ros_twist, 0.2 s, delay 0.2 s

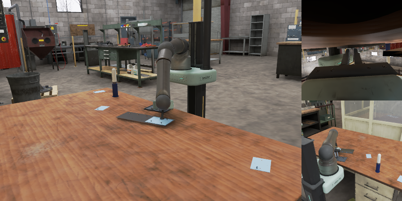R 419 251 784, -59 -71 -39, 77 -64 0, 13. Base. Camera 1322 1353 1209, -57 -78 -26, -80 60 -3

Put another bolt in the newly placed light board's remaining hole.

twist: {linear: {x: 0.002, y: -0.004, z: -0.004}, angular: {x: 0.00, y: 0.00, z: 0.00}}
gripper: {position: 0.013}
cmd_vel: {linear: {x: 0.000, y: 0.000}, angular: {z: 0.00}}
